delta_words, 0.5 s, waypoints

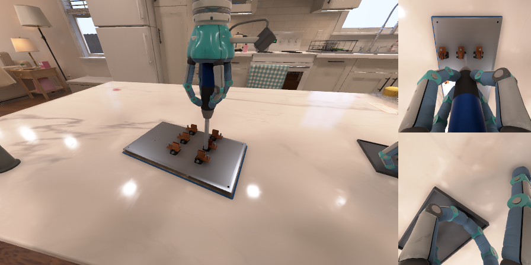R 470 252 204, 2 100 1, -79 0 62, 0, tips 0 -5 111, 84 0 118, 0 6 111, -82 0 119. L 20 102 278, 0 100 -1, 33 -1 -94, 23, tips 0 20 121, 17 0 121, 0 -17 121, -20 0 122. Base. Camera 261, 0 56 83, 100 0 0

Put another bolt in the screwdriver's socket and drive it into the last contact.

R right 0 tipaway 0t500505496i494500503m500492494r497500498 L left 1 down 4 tipaway 0 close 15t501473482i461498465m502539467r539498468 B500500500
